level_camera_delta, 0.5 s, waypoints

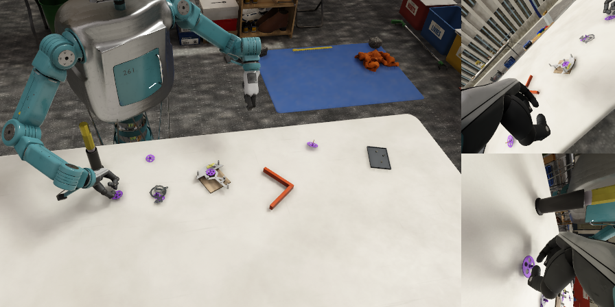R -354 1097 847, 57 81 -9, 0 11 99, 2, tips 17 34 106, 18 60 108, 6 43 74. L 104 964 1174, 0 100 0, -15 0 99, 9, tips 18 -30 106, 18 -65 108, 6 -43 74. Base. Camera 1876, 3 72 69, 100 -4 0

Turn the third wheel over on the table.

R502506500500500500501t500501500i500500500m500500500 L500500500500500500499t500500500i500500499m500500500
